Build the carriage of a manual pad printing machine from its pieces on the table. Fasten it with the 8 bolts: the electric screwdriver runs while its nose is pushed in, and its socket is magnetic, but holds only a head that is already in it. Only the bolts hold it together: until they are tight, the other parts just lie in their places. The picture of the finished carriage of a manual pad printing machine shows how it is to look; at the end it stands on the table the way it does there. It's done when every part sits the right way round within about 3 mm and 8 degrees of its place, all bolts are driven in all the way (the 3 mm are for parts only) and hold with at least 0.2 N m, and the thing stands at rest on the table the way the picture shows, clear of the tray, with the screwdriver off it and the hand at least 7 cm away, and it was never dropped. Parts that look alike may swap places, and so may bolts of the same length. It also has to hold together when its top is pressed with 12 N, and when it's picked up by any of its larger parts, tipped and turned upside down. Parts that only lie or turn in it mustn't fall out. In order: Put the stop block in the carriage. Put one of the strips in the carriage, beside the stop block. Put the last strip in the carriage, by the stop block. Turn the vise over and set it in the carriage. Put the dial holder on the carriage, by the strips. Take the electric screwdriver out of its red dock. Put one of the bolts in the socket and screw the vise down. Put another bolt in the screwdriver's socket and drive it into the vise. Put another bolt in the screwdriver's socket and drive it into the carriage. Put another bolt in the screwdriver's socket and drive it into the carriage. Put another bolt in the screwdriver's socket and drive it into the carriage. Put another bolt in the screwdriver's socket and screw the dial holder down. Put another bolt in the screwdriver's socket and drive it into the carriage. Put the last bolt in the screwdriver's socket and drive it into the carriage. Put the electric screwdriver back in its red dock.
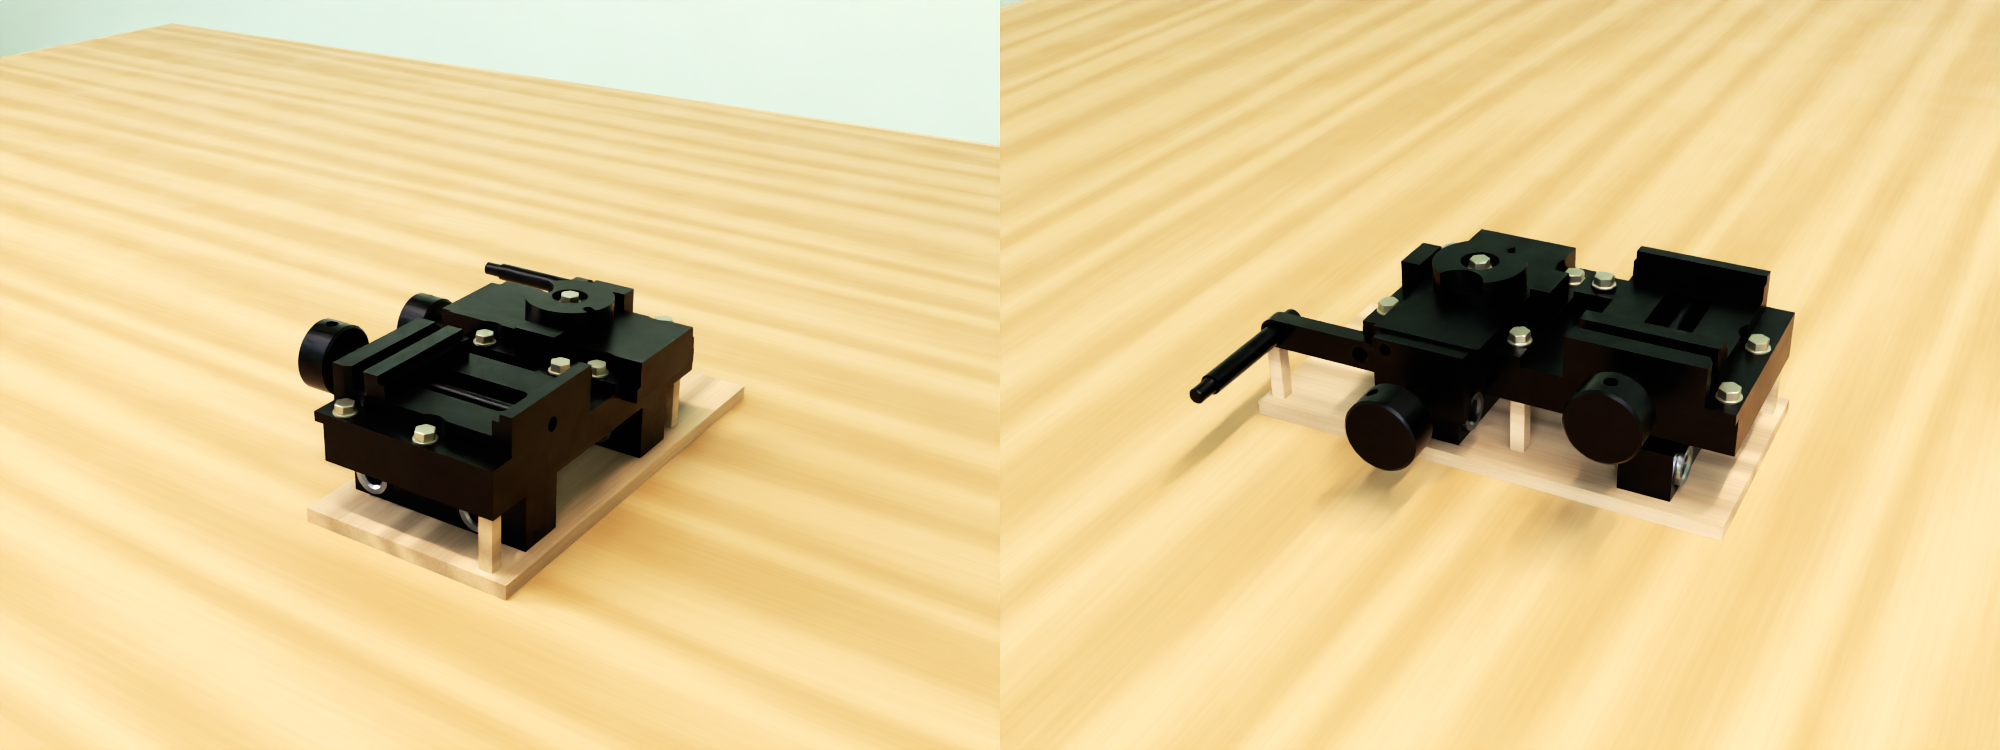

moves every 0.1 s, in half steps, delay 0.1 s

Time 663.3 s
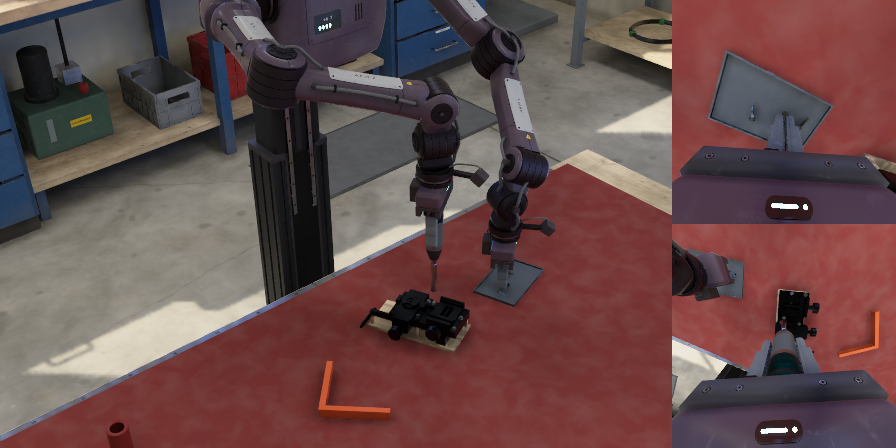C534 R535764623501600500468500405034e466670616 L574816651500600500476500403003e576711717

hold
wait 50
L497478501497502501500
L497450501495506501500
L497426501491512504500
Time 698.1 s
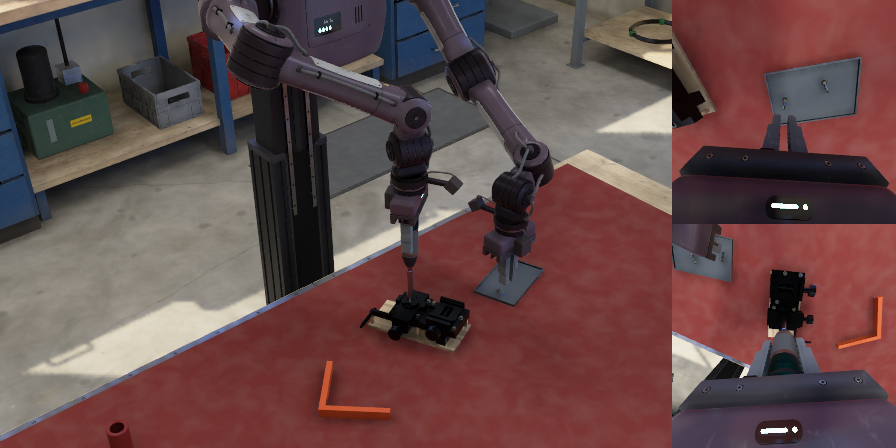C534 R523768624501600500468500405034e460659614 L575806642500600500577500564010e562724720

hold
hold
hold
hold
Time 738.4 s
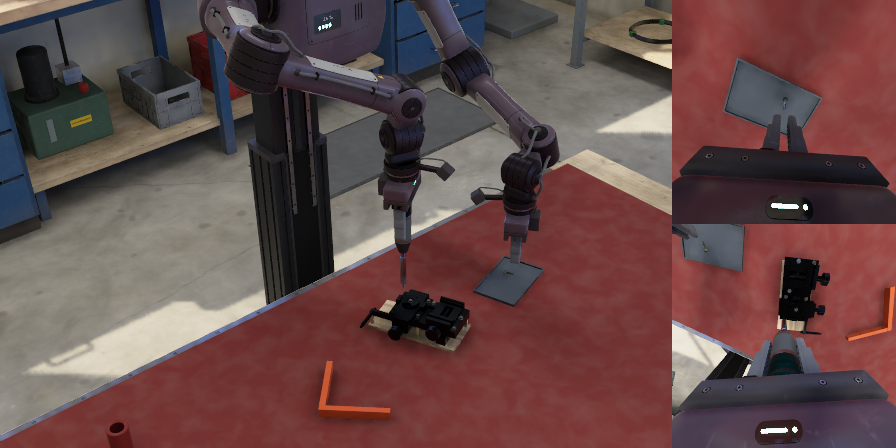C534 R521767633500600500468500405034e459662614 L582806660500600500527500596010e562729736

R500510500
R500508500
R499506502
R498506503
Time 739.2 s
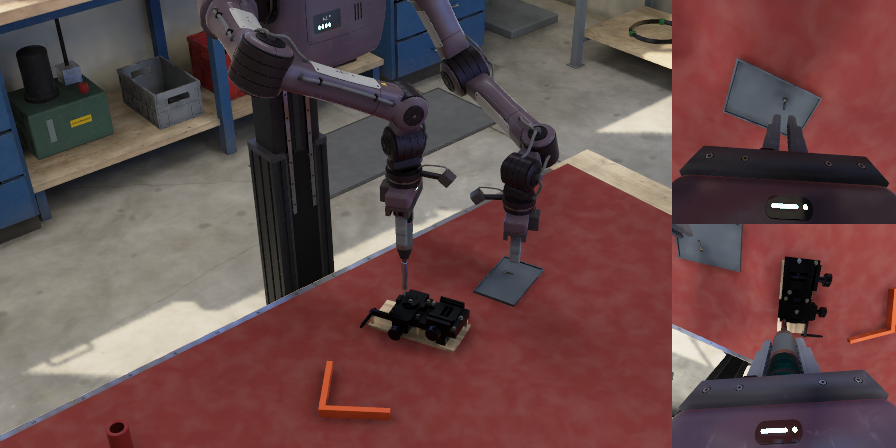C534 R522771633500600499468499405034e461664614 L582806660500600500527500596010e562729736

R497502501
hold
hold
hold
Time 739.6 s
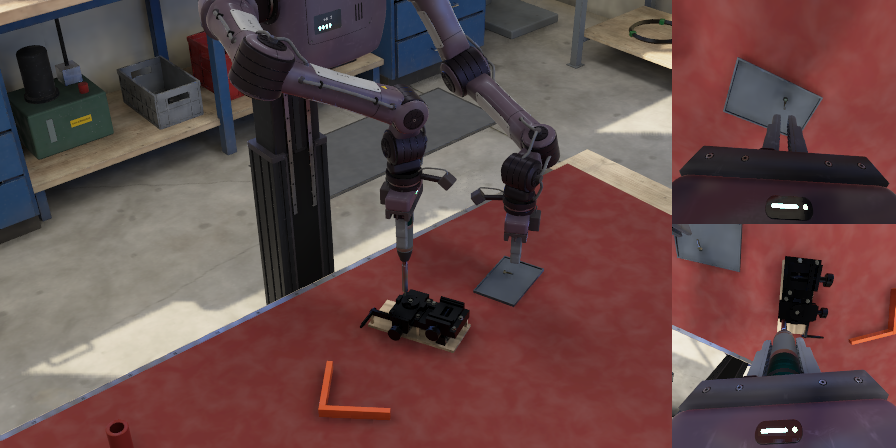C534 R521771633500600500468500405034e460664614 L582806660500600500527500596010e562729736

hold
hold
hold
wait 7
R499500502
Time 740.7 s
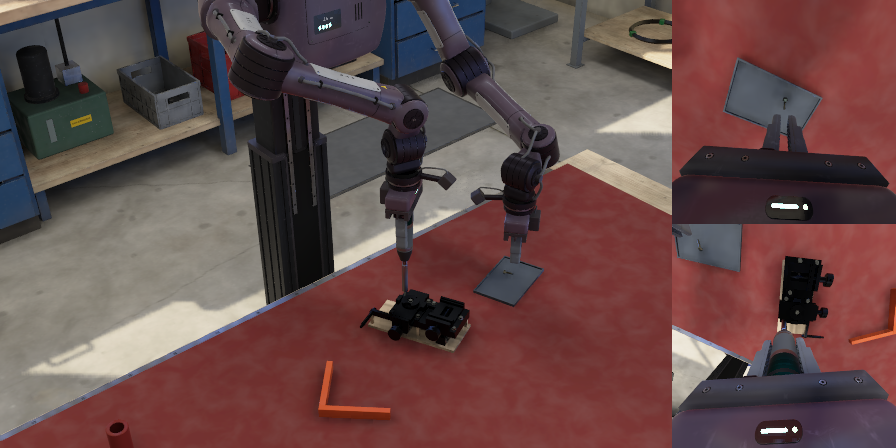C534 R521771633500600500468500405034e460664614 L582806660500600500527500596010e562729736

R499504502
R498508503
R498510503
R496512502
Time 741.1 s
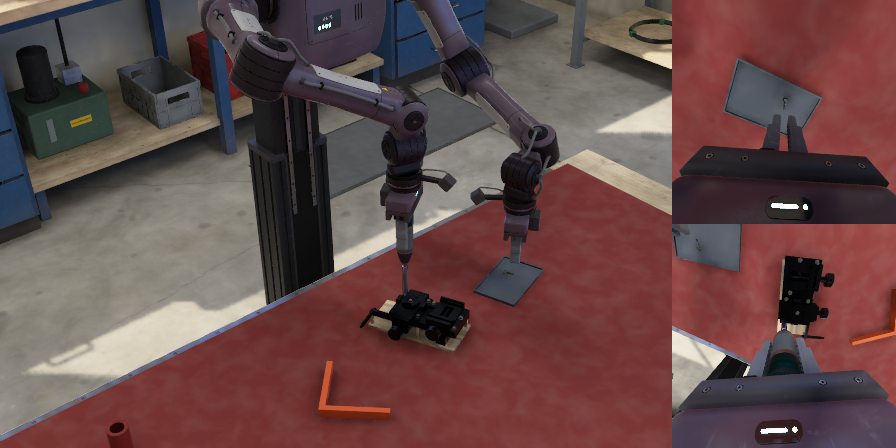C534 R522773633500600499468499405034e461665614 L582806660500600500527500596010e562729736

R497510501
R497508501
R499508502
R496510502
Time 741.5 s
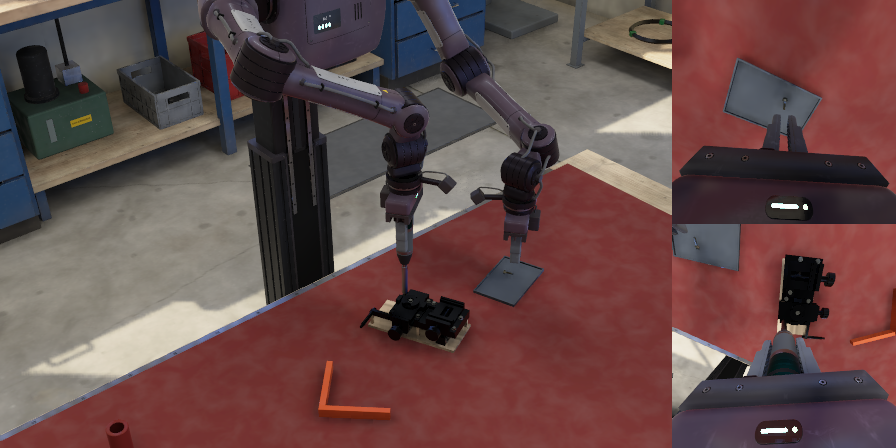C534 R521773633500600499468499405034e461666614 L582806660500600500527500596010e562729736

R496510502
R496512502
hold
hold
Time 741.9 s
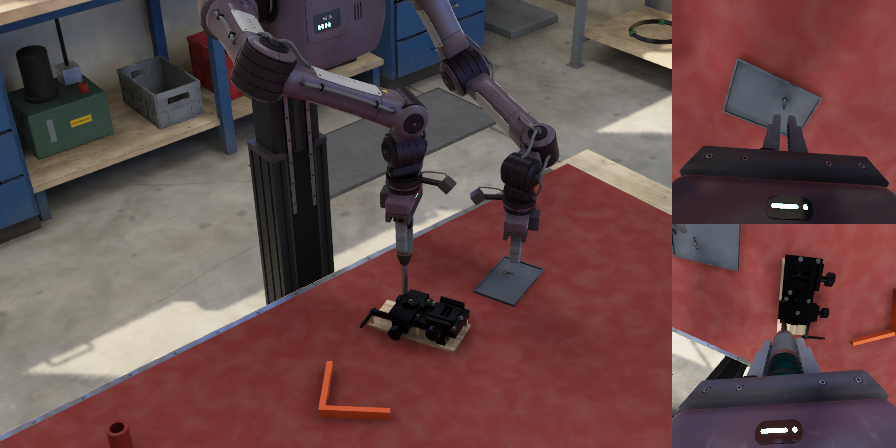C534 R521774633500600499468499405034e461666614 L582806660500600500527500596010e562729736

R497512501
hold
hold
R496512502
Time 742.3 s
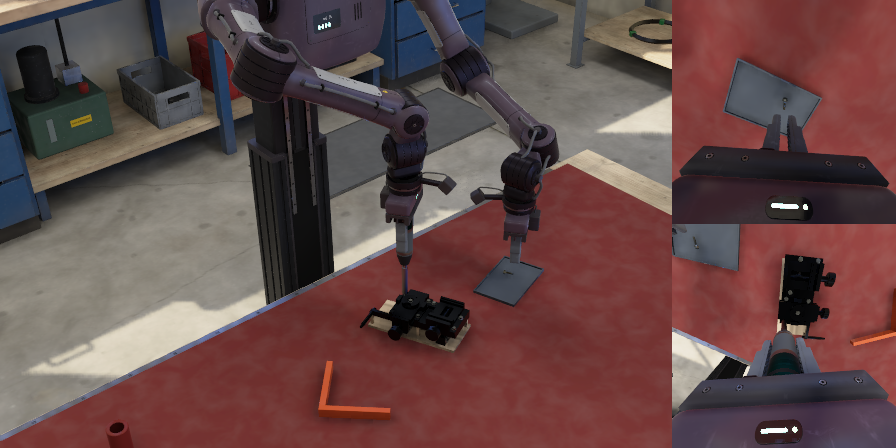C534 R521774633500600499468499405034e461666614 L582806660500600500527500596010e562729736

hold
hold
R496512502
hold
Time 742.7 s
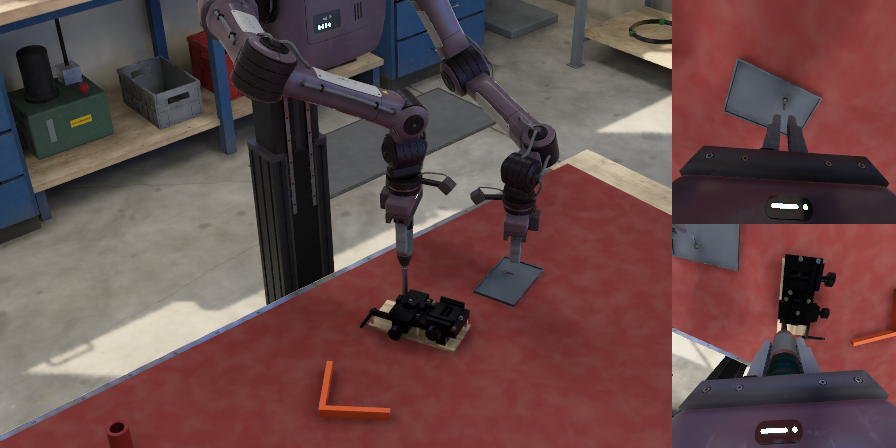C534 R521774633500600499468499405034e461666614 L582806660500600500527500596010e562729736

R499512502
hold
R496512502
R496512502
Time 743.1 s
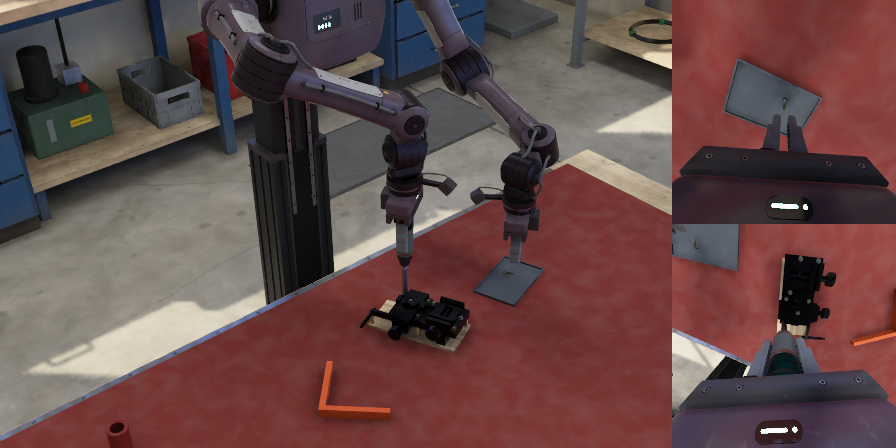C534 R521774633500600499468499405034e461666614 L582806660500600500527500596010e562729736

R496514502
hold
hold
hold
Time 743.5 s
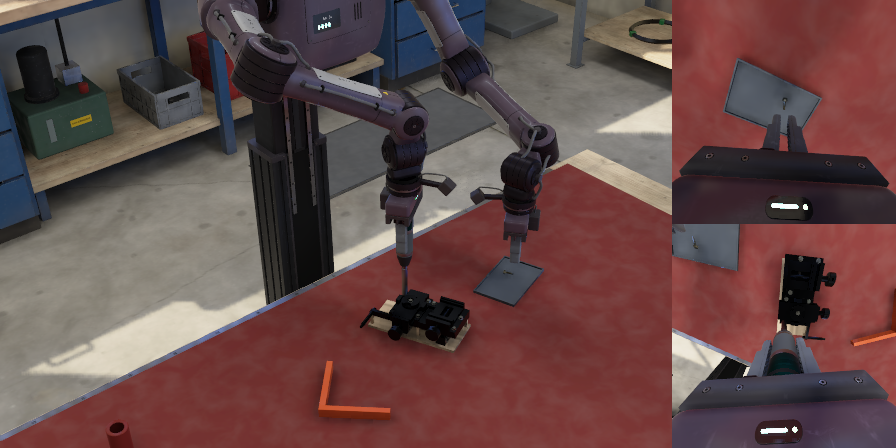C534 R521775633500600499468499405034e461666614 L582806660500600500527500596010e562729736

hold
hold
R496514502
hold
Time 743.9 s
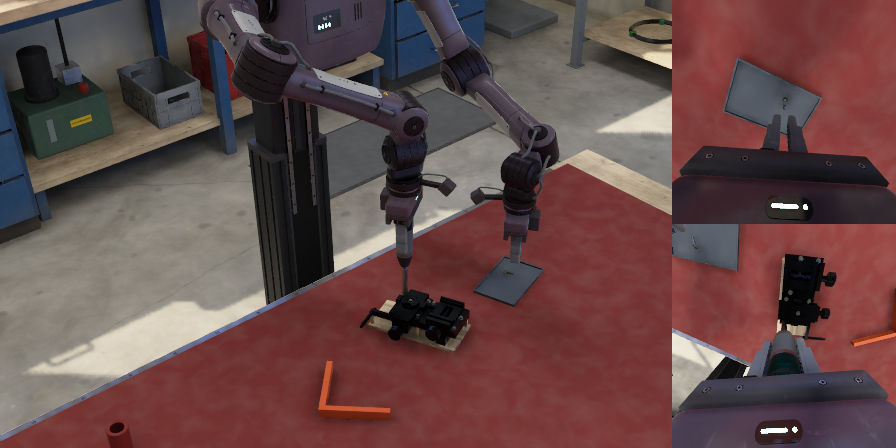C534 R521775633500600499468499405034e461667614 L582806660500600500527500596010e562729736

hold
hold
hold
R498514503
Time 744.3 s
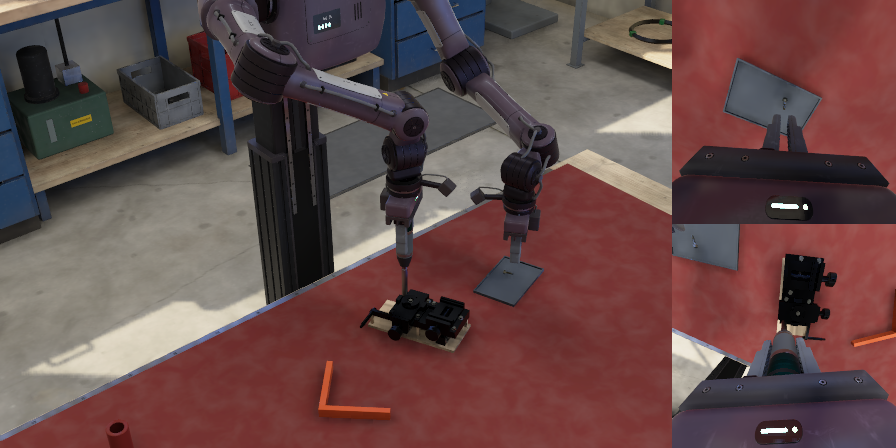C534 R521775633500600499469499405034e461667614 L582806660500600500527500596010e562729736

hold
hold
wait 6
Re455606501
hold
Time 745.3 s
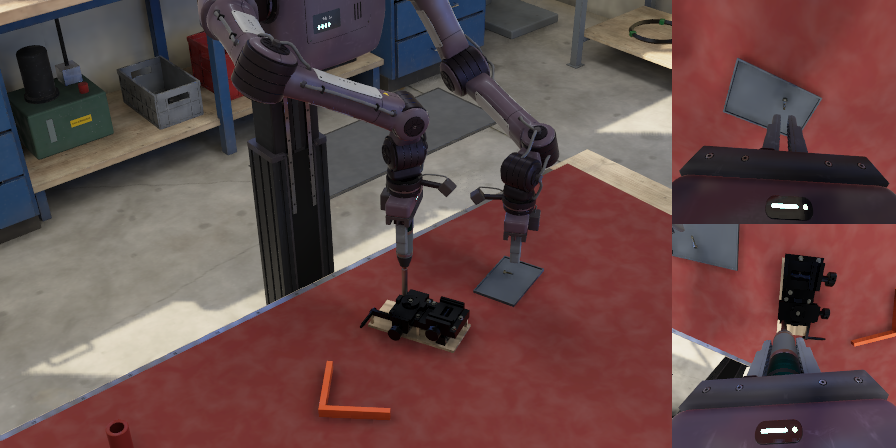C534 R522775633500600499468499405034e459674615 L582806660500600500527500596010e562730736

hold
hold
hold
hold
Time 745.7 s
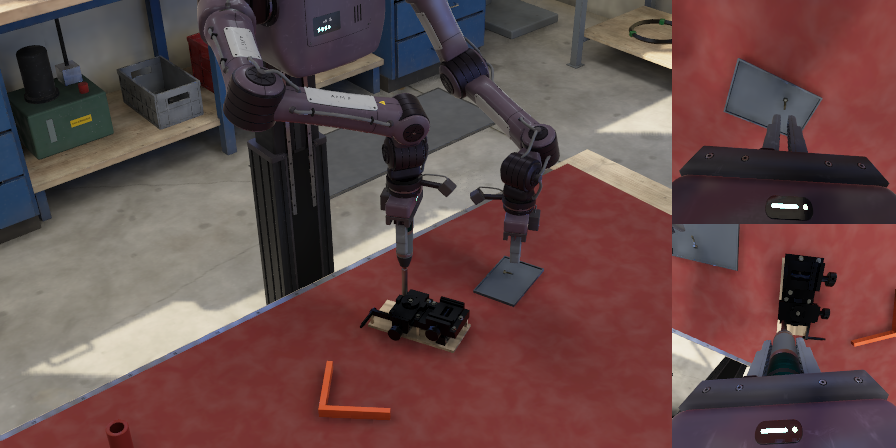C534 R521775633500600499468499405034e456679614 L582806660500600500527500596010e562730736

hold
hold
hold
hold
hold
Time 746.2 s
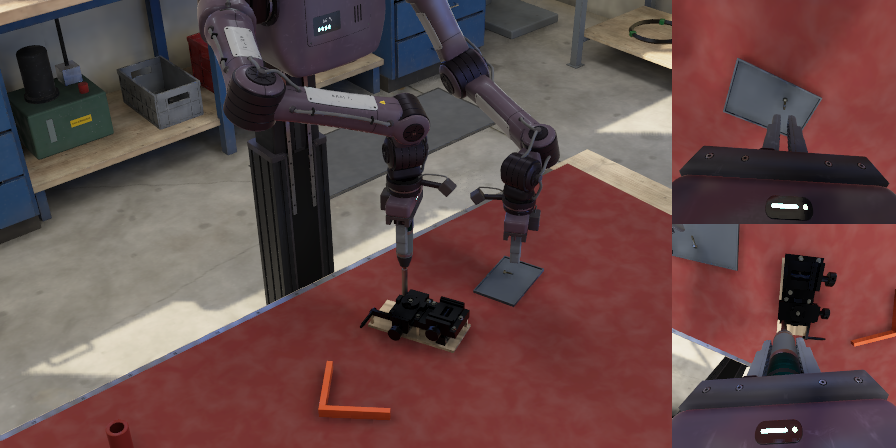C534 R521775633500600499468499405034e456679614 L582806660500600500527500596010e562730736

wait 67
R496512502 L499502502
R497502501 L493518503
R499490502 L490536505
R501474503 L491540504
R501462503e502472497 L493534503
